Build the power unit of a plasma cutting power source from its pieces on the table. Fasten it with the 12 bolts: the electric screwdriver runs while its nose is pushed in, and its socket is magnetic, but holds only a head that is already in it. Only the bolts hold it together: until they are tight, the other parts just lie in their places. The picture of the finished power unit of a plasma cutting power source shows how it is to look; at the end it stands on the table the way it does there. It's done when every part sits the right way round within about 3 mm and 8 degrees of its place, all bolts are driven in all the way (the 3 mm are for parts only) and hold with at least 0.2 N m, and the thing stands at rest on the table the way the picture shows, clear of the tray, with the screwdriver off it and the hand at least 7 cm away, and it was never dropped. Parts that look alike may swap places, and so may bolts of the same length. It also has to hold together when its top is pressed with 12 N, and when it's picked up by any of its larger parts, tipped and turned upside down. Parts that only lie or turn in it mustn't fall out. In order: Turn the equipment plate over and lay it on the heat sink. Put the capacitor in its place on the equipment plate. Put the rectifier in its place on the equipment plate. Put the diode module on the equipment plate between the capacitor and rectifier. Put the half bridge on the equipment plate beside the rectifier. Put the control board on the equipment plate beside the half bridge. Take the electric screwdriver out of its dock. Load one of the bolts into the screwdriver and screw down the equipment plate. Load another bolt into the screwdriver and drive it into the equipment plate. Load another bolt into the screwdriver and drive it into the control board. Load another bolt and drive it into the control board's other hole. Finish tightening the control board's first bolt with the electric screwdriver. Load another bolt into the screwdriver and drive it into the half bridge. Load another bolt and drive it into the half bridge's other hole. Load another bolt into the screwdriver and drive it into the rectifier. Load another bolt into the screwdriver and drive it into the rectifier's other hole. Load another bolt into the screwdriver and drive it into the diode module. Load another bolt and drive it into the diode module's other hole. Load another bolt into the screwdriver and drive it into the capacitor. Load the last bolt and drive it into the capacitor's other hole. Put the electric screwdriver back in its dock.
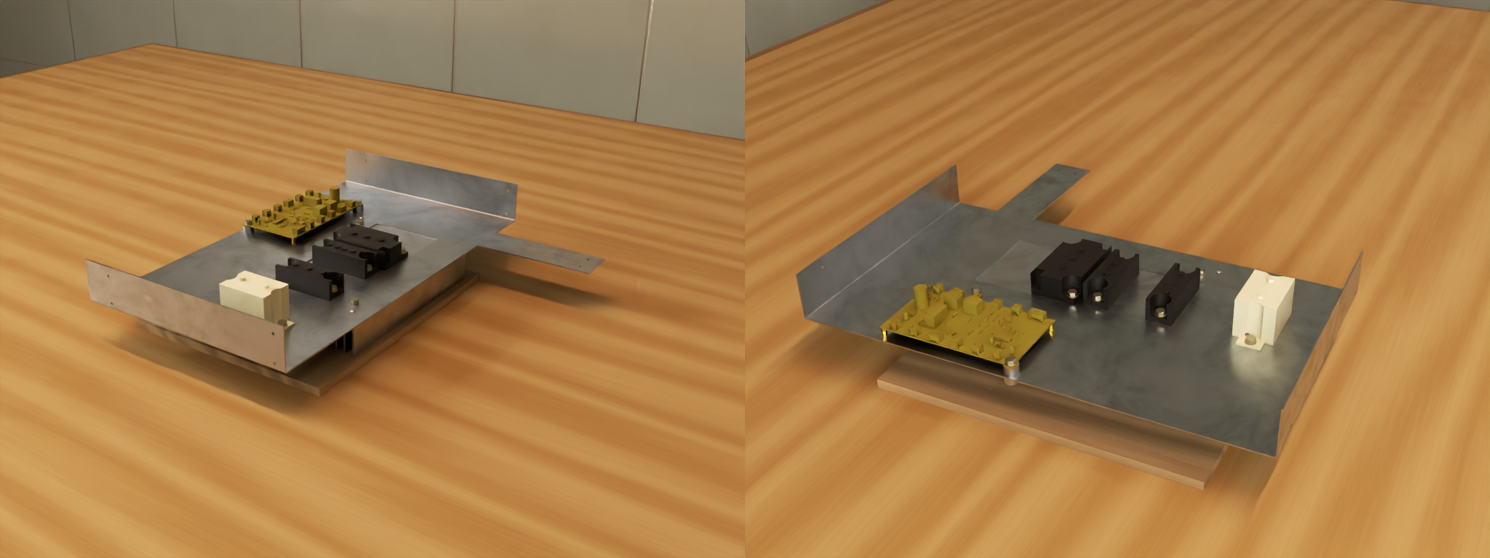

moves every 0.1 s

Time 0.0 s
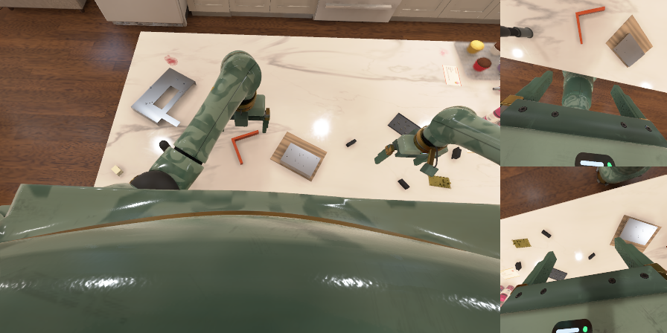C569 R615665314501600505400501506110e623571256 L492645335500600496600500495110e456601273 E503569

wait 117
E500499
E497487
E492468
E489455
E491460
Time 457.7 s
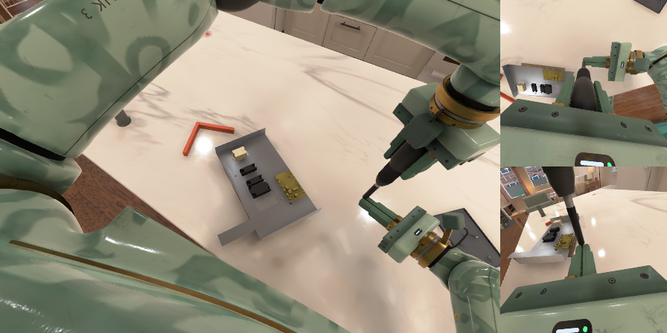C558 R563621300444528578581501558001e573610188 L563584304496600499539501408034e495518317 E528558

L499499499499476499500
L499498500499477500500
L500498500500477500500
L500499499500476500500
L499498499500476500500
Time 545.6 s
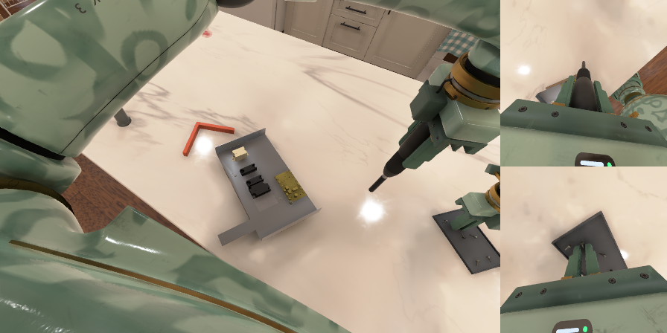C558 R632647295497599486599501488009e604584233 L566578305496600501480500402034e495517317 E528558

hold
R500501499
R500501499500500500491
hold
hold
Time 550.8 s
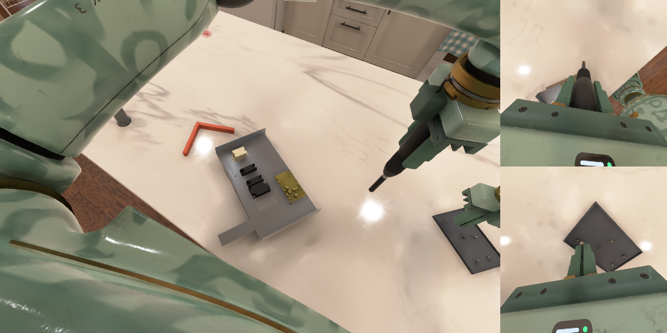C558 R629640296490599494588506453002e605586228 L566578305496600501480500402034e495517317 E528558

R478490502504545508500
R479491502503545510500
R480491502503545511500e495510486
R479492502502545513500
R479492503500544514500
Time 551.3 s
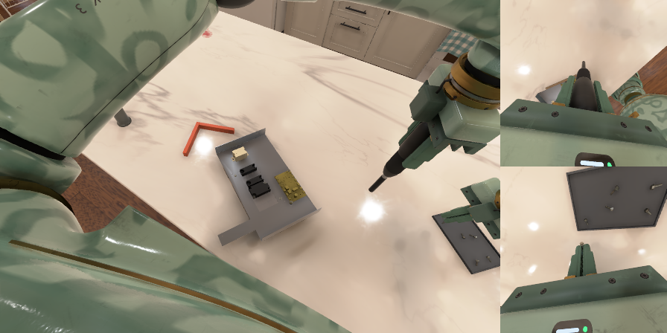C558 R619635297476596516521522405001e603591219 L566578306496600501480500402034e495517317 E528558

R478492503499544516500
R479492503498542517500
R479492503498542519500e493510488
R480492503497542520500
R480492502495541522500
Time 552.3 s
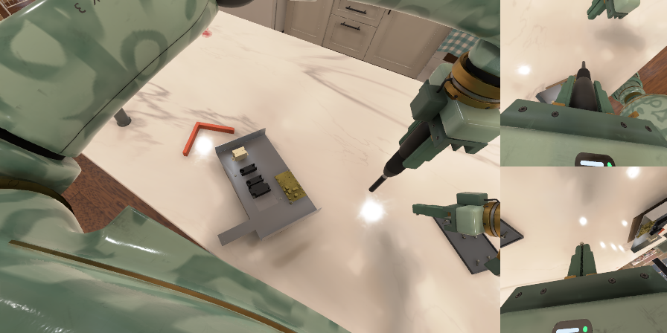C558 R598629297462575554408466483001e595600205 L566578305496600501480500402034e495517317 E528558

R479493502490534530500
R479494501489533531500
R480495501489531532500e483509490
R480495502489530534500
R480495502488529534500
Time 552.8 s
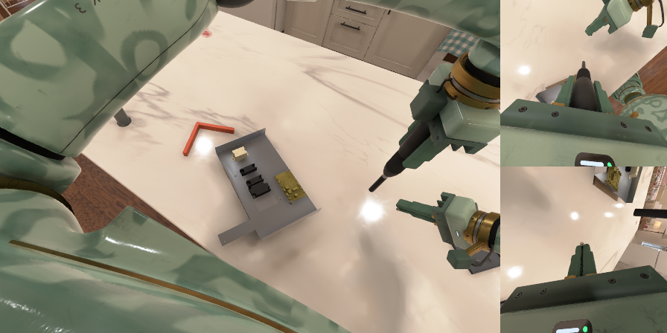C558 R586626298457563565452423542001e586606200 L566578305496600501480500402034e495517317 E528558

R479496501487527535500
R479496501486525537500e479509492
R480496501486523538500
R480496501486522538500
R481497501485520539500
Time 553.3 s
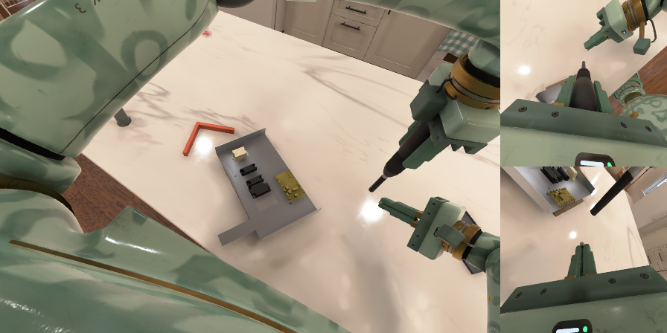C558 R573624299450548572533433567001e576610195 L566578305496600501480500402034e495517317 E528558

R481498501485518539500e479506495 L500498500
R480498501485516539500 L500499500
R482498501486514536500 L500502500
R486499500489511529500 L499506500
R490499500492507519500 L499508500
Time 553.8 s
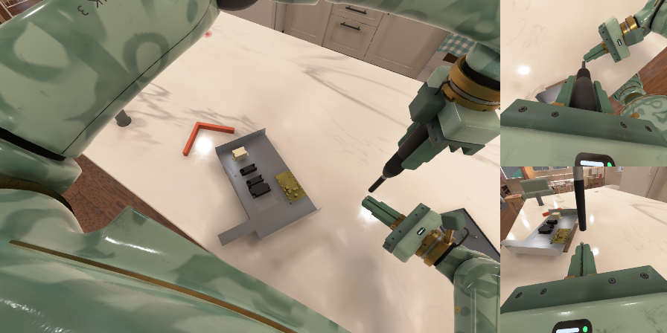C558 R564622300445531577579491560001e566612192 L566579306496600501480500402034e495518317 E528558

R494499500496503510500 L499508500
R498500500499501504500 L500506500
L500503500
hold
hold
hold
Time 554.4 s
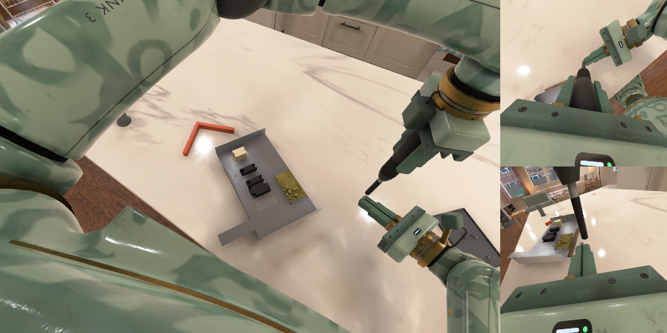C558 R563621300444528578581501558001e565612192 L566582306496600501480500402034e495520318 E528558

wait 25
L499499499
L499499498
L498500498
L497500497
L496501496
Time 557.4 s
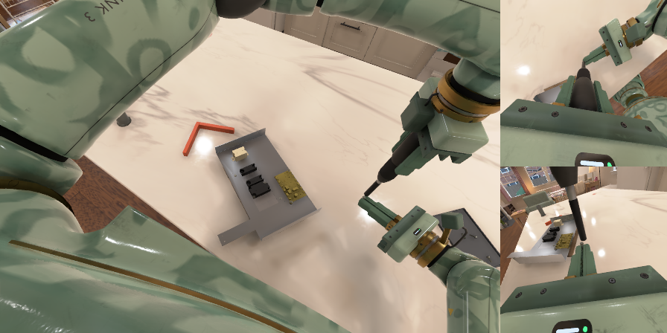C558 R563621300444528578581501558001e565612192 L565583305496600501480500402034e495520318 E528558

L497501497
R499499499 L499501498
hold
L500500499
L499501500
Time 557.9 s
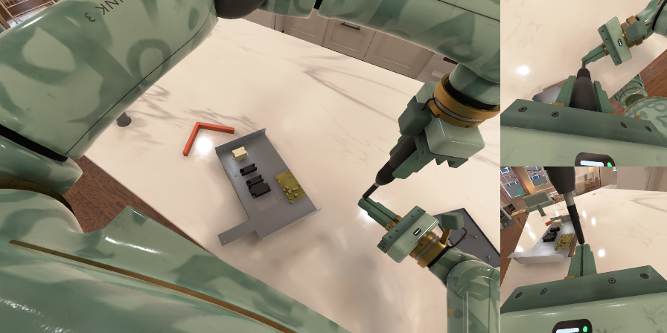C558 R562621300444528578581501558001e565612192 L565584304496600501480500402034e494520318 E528558

L499501500
hold
L500500499
hold
hold
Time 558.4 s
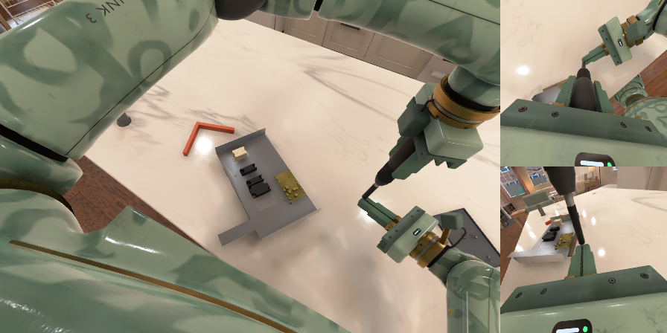C558 R562622300444529578581501558001e565612192 L565584304495600501480500402034e495521318 E528558

hold
hold
Le499509503
Re497500502
hold
hold
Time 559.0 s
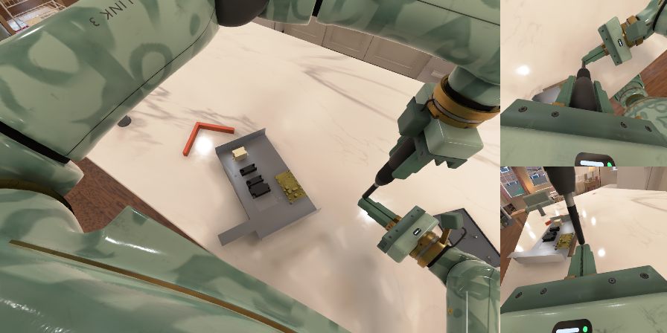C558 R563622300444529578581501558001e565612192 L565584304496600501480500402034e494523319 E528558

hold
hold
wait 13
L499499499
L499499499500496500500
L499499500500487500500
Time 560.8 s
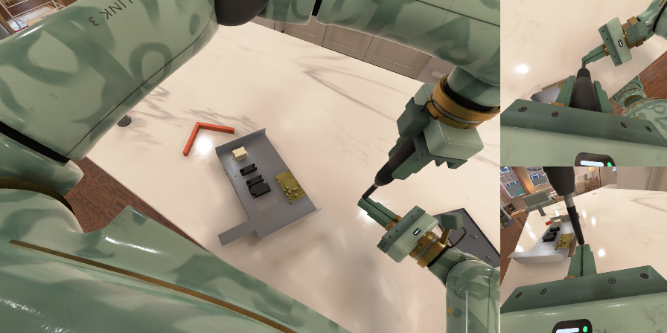C558 R563622300444529578581501558001e565612192 L565584304496600501485500401034e494523319 E528558

L499499500500479500500
L499499500500476500500
L499499500500476500500
L499499500500476500500
L500499499500476500500
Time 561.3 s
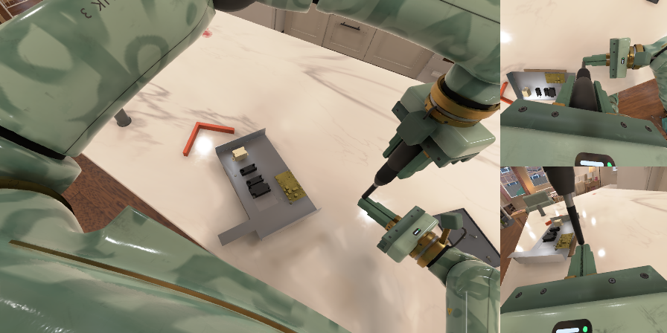C558 R562622300444529578581501558001e565612192 L563584305496600498529499404034e494519318 E528558

L500499499501476500500
L500499500500476500500
L499499500500476500500
L499499500500476500500
L499498500500476500500
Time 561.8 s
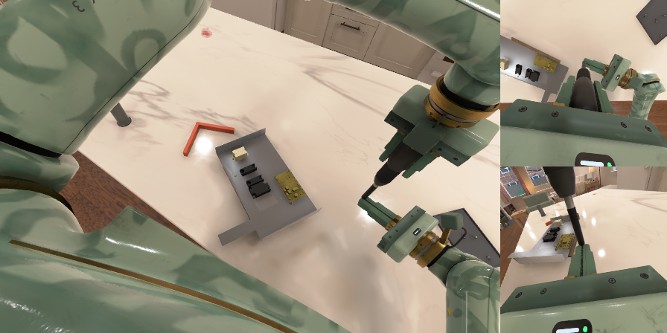C558 R562621300444528578581501558001e565612192 L562585304497600496569499428034e495514316 E528558

L500498500500477500500
L500498499500477500500
L500498499501476500500
L499498499500476500500
L499498500500480500500e499500501
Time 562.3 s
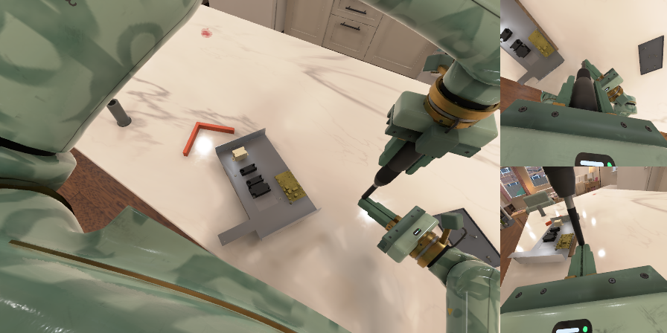C558 R562621300444528578581501558001e564612192 L561585304499600496594499465034e495510314 E528558

L499499500500490500500
R500500500 L500500500500497500500
hold
hold
hold
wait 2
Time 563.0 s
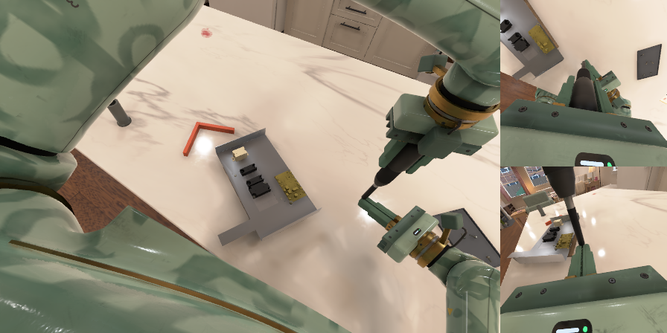C558 R563622300444529578581501558001e565612192 L561585303499600496595500470034e495511314 E528558

hold
hold
hold
hold
hold
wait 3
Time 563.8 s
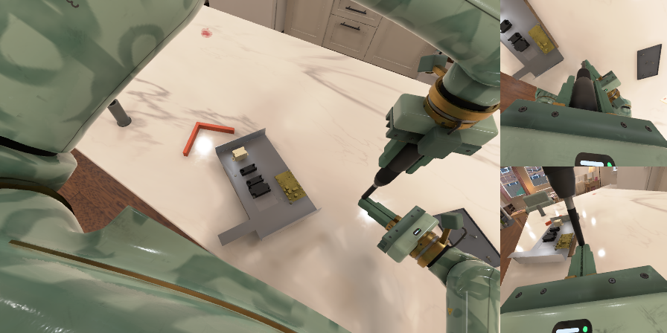C558 R563622300444529578581501558001e565612192 L561585303499600496595500470034e495511314 E528558

hold
hold
hold
hold
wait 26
R500500500500500500514
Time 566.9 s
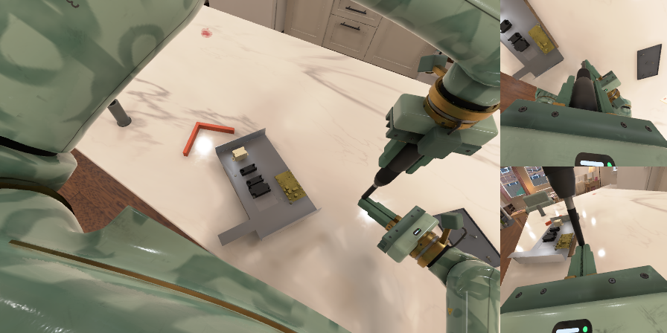C558 R563622300444529578581501558001e565612192 L561585303499600496595500470034e495511314 E528558

R500500500500500500508
hold
R499499499 L499497499
L499494499
R500500499 L496490500500501500500
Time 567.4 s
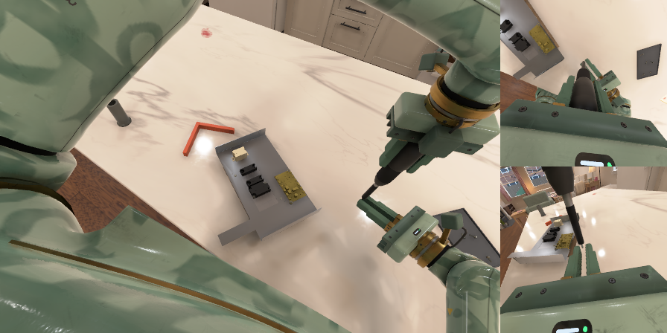C558 R563622300444529578581501558009e565612192 L561584303499600496595500470034e495511314 E528558

R501500498 L492487502500502500500
R504498496500500498500 L482487505500506500500
R508497493500499496500 L470489508500510500500
R515498492501497489500 L461493511500512500500
R522498492502495480500 L455496514500514501500
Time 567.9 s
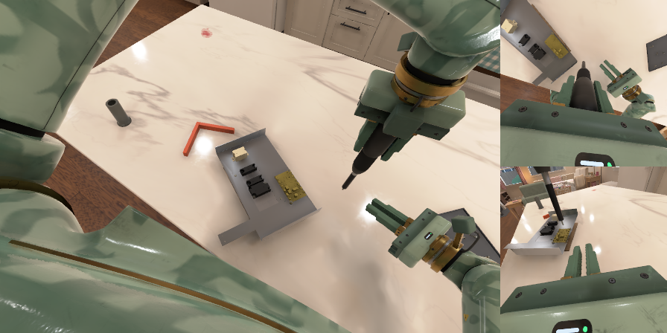C558 R568621297446535577579490560009e568611190 L546579308499600496589499455034e483506321 E528558

R528500494503491472500e526494502 L452500514500516501500
R532502496503488466500 L450503514500516501500
R534504497503485464500 L450506514500515501500
R535505496502483463500 L451510513500516501500
R535507495501481464500e529487511 L452513513500516501500
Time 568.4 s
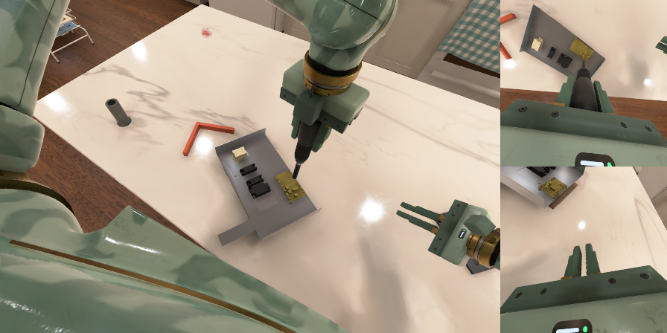C558 R586624294459563566538446575009e585606192 L521582317497600497572500430034e458508332 E528558

R537508496500479465500 L452515513500516501500
R537509497499476467500 L453517513500515501500
R537509496498475469500 L455519513500514501500
R539511494497473470500e521485516 L464521510500511501500
R539512494495472471500 L476522505500507501500
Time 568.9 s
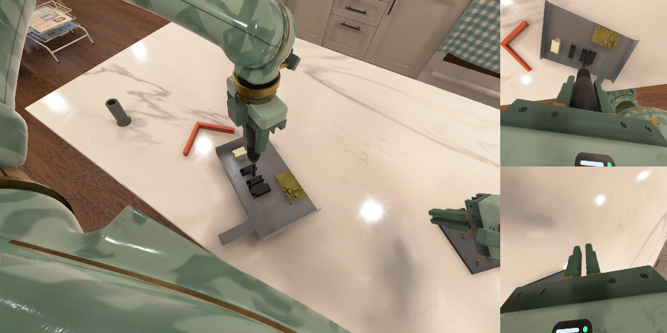C558 R607630291477585547466447578009e600597200 L500593324496600498553501415034e434518335 E528558

R538513495494470473500 L488521501500504501500
R538513495492469474500 L496518499
R537513494491468477500 L500512499
R536514494490467479500 L500506499
R534515495489469481500 L500502499
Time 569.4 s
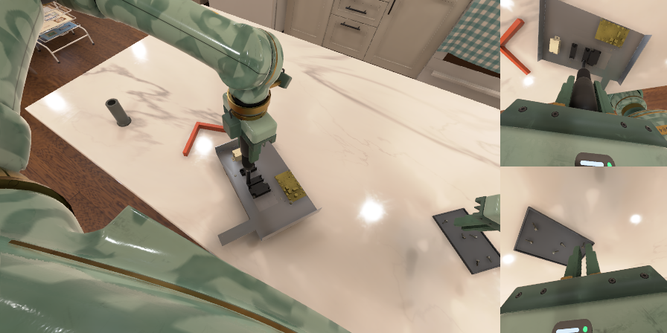C558 R629637289496597523411486543009e607590211 L498601324496600499551501414034e432524336 E528558

R529516496490473485500
R520515498493482490500
R511515498496489494500
R504512499498495497500
R500508500
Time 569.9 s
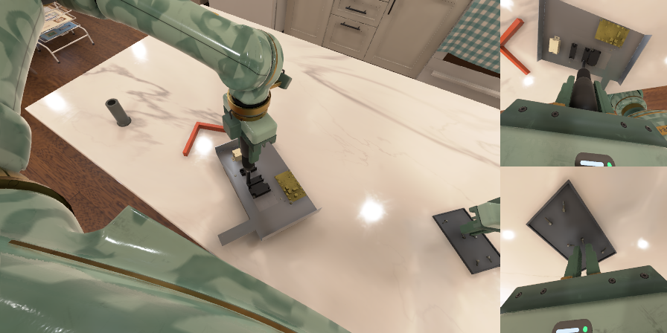C558 R637644288504599513402501520009e607588218 L498601324496600498551501414034e432524336 E528558

hold
hold
hold
hold
hold
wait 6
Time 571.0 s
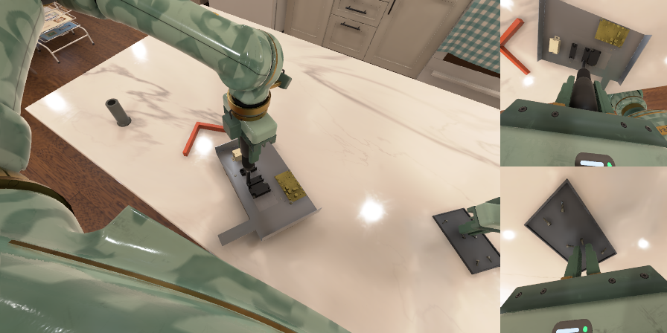C558 R637645288504599513402501521009e607588219 L498601324496600498551501414034e432524336 E528558

hold
hold
hold
hold
hold
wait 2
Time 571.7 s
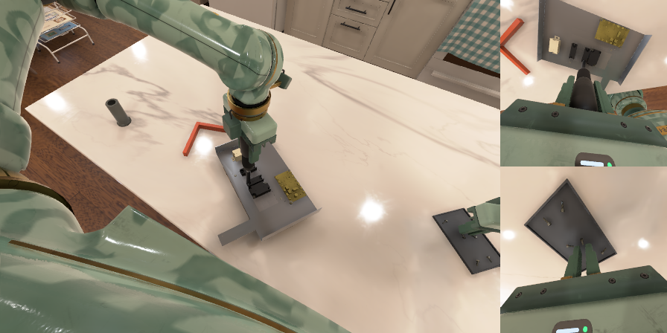C558 R637645288504599513402501521009e607588219 L498601324496600498551501414034e432524336 E528558

hold
hold
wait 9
L500500500
L500501500
L500502500
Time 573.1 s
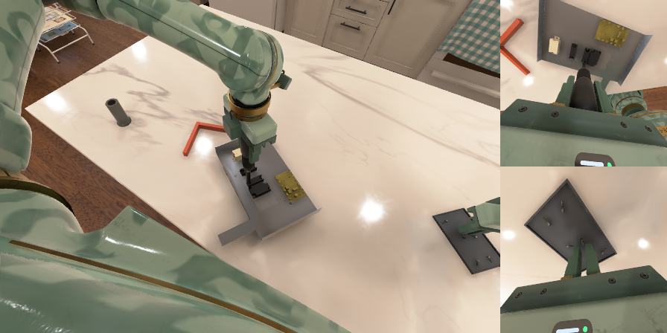C558 R637645288504599513402501521009e607588219 L498601324496600498551501414034e433525336 E528558

hold
L500500499
L500500499
hold
L499500500
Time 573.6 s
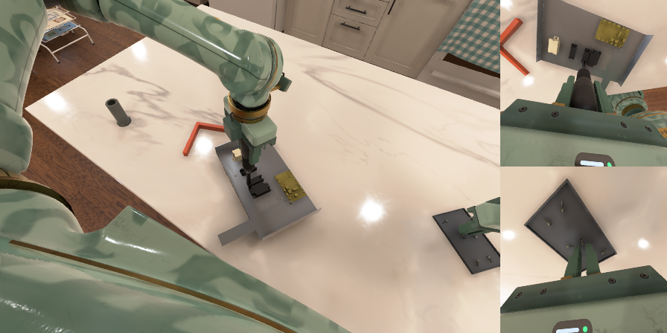C558 R637645288504599513402501521009e607588219 L498602324496600498551501414034e433525336 E528558

L499501500
L500501500
L500500499
L500500499
L500500499
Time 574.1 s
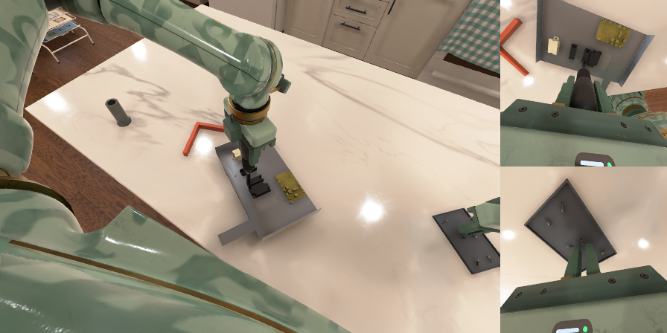C558 R637645288504599513402501521009e607588219 L498603324496600499551501414034e433526336 E528558

L500501500
hold
L499500499
hold
hold
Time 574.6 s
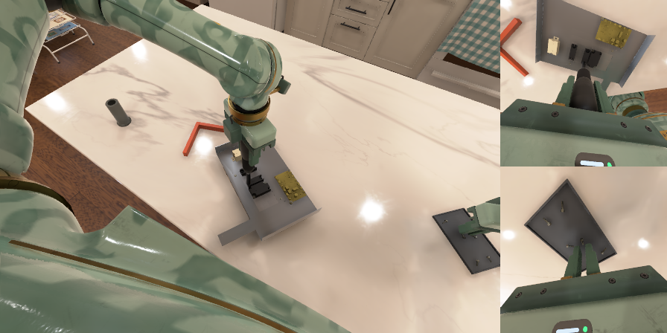C558 R637645288504599513402501521009e607588219 L498604324496600499551501414034e433526336 E528558

hold
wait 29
L500499500
L501498499
hold
hold
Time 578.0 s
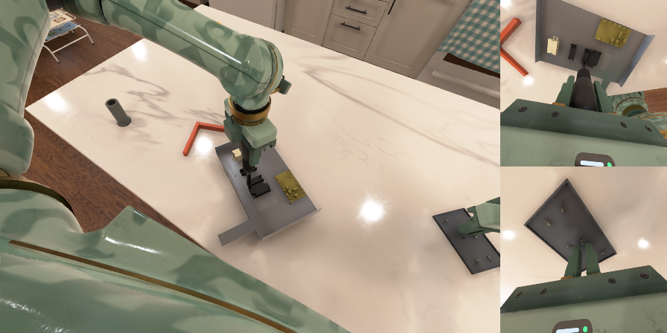C558 R637645288504599513402501521009e607588219 L498604324496600498551501414034e433526336 E528558

L500499500
L499500500
hold
L500500500
hold
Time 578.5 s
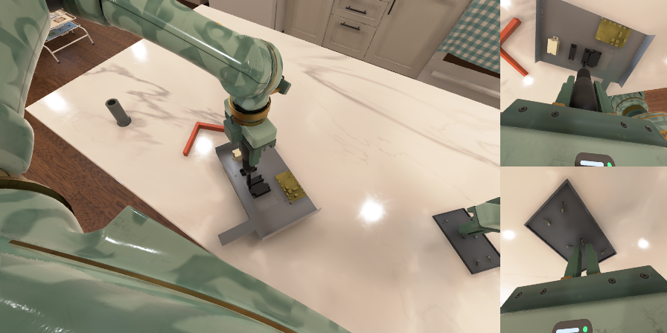C558 R637645288504599513402501521009e607588219 L498604324496600498551501414034e433526336 E528558

hold
R500500500
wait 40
L500501499
L500502499
hold
L500502500
hold
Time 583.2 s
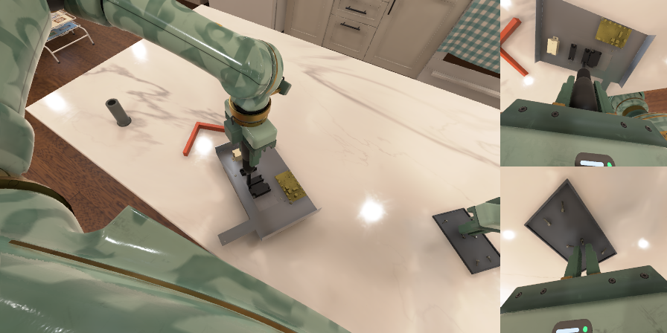C558 R637645288504599513402501521009e607588219 L498604324495600499551501414034e433527336 E528558

L500502500
hold
L499502500
hold
L500503500
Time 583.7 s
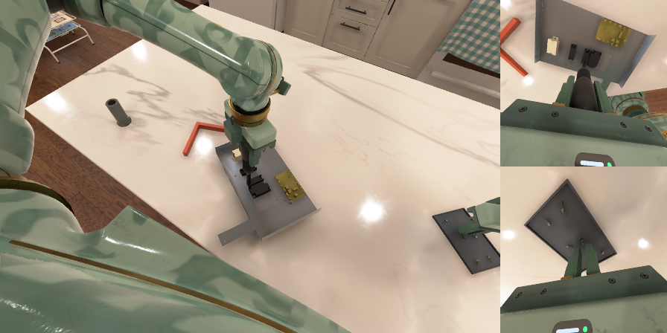C558 R637645288504599513402501521009e607588219 L498605324496600498551501414034e433527336 E528558

hold
hold
hold
hold
hold
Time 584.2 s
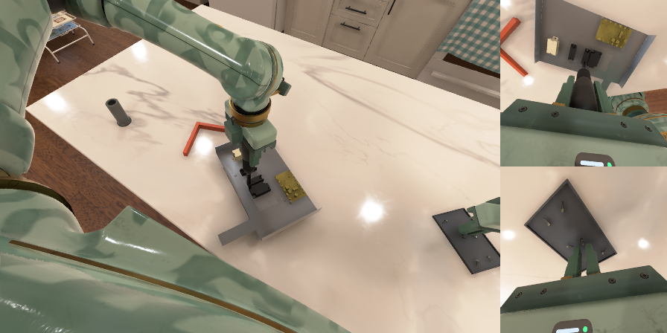C558 R637645288504599513402501521009e607588219 L498605324495600498551501414034e434527336 E528558

hold
hold
hold
hold
hold
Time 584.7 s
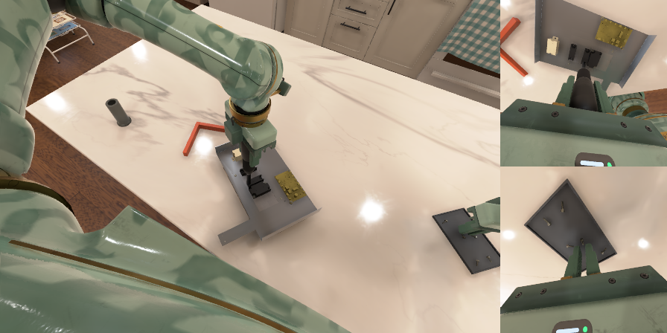C558 R637645288504599513402501521009e607588219 L498605324495600498551501414034e434527336 E528558

Le497507500
Re498502501 L500502500
R499500499
R499502499500501500500 L499502500
R500501499
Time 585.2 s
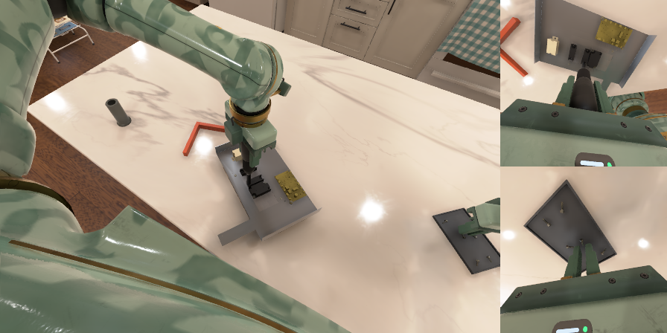C558 R637645288504599514402501521009e606589219 L498605324495600498551501414034e433529336 E528558

R499502499500501500500
R499503500 L500503500
R499504500
R500503500
R500502499
